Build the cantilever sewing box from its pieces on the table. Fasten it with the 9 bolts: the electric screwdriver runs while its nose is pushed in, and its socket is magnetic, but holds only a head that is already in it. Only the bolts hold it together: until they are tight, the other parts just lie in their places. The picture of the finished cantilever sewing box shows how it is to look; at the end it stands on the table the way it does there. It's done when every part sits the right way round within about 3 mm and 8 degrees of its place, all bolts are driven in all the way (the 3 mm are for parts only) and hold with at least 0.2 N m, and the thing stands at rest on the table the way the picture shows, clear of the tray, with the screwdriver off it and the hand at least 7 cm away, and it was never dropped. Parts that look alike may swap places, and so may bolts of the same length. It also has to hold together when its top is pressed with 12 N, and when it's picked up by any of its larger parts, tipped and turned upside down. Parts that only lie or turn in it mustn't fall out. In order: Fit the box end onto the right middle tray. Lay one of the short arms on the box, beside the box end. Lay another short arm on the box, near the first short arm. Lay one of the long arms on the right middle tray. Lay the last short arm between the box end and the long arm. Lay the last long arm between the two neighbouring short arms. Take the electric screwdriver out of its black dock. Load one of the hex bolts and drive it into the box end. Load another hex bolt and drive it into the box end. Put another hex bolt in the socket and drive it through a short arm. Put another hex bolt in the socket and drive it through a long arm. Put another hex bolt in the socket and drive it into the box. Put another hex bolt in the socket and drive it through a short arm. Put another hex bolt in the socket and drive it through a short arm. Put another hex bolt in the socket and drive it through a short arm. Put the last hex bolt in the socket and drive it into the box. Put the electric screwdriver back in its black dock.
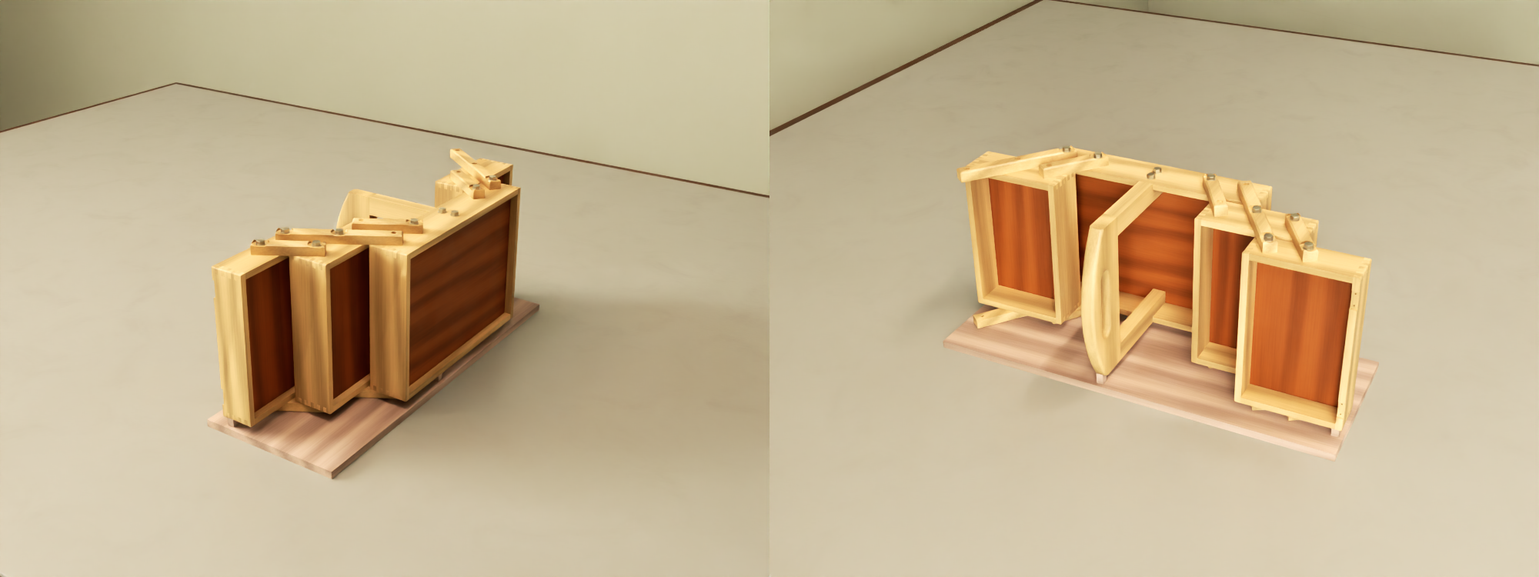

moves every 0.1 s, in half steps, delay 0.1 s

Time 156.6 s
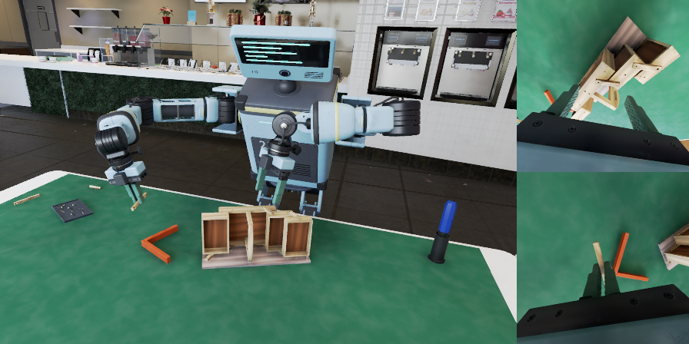C523 R409629489531595508595470486007e386573561 L499613473475596488551503414083e588551471

R596458496496472468500 L407480535483514527500
R594460497494474467500 L406482537482514526507e443492504
R593460499492474465500 L408482538482512526500
R594458497491474467500 L408480538482512526506
R593460499491476467500 L409482536480512525500e436500511
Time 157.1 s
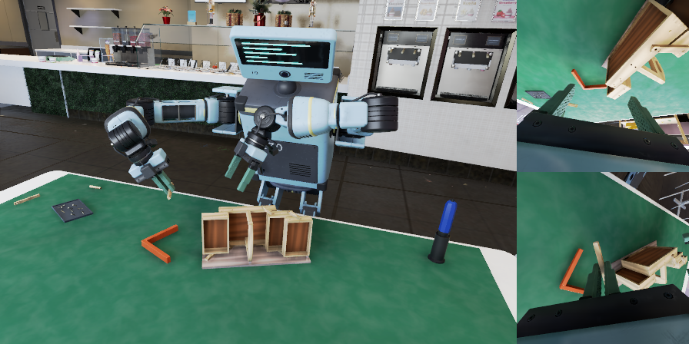C523 R434618488555582515581443512007e389574555 L474608483451584478539499408101e572551472

R584462498490478469500 L417482532481510523500
R563472500493484475500e509504484 L437486524486508517500
R542480500496490485500 L461492514492504511500
R520490499499496492500 L483496507495502507500
L496502502499502502505
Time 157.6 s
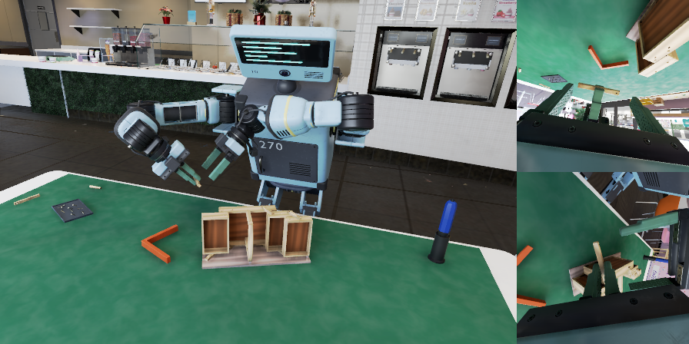C523 R452610488569569520564428528007e391576551 L457604490436572472533493406102e561551475

hold
L501500498500500500497
hold
hold
hold
